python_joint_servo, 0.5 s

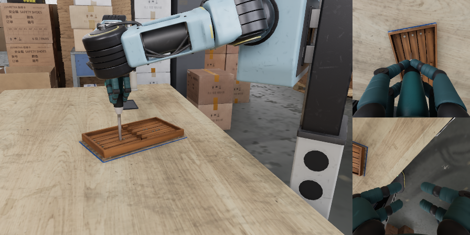R joints 77 79 -59 117 -84 107 -51, 395 -341 278, 0 0 -100, 1 -100 0, 30, tips 19 -23 109, 19 23 109, -19 23 109, -19 -23 109. L joints 69 41 -69 101 -104 99 25, 477 160 164, 0 0 -100, 85 -52 0, 0, tips 21 5 129, 19 -9 131, -19 -3 129, -19 8 131. Torso joints 685. Base. Camera -132 851 411, 47 -82 -32, -86 -50 2
right.servo_j([1.337, 1.374, -1.036, 2.050, -1.469, 1.862, -0.897])
right.gripper.move(0.030)
right.move_thumb(0.019, -0.023, 0.109)
right.move_index(0.019, 0.023, 0.109)
right.move_middle(-0.019, 0.023, 0.109)
right.move_ring(-0.019, -0.023, 0.109)
left.servo_j([1.211, 0.712, -1.213, 1.758, -1.821, 1.730, 0.431])
left.gripper.move(0.000)
left.move_thumb(0.021, 0.005, 0.129)
left.move_index(0.019, -0.009, 0.131)
left.move_middle(-0.019, -0.003, 0.129)
left.move_ring(-0.019, 0.008, 0.131)
torso.move(0.685)
base.move(0.000, 0.000, 0.000)

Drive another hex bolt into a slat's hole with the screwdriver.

right.servo_j([1.338, 1.373, -1.036, 2.049, -1.469, 1.863, -0.897])
left.servo_j([1.249, 0.723, -1.261, 1.750, -1.791, 1.702, -0.396])
left.move_thumb(0.018, -0.001, 0.126)
left.move_index(0.019, 0.008, 0.122)
left.move_middle(-0.019, 0.008, 0.122)
left.move_ring(-0.019, -0.009, 0.122)
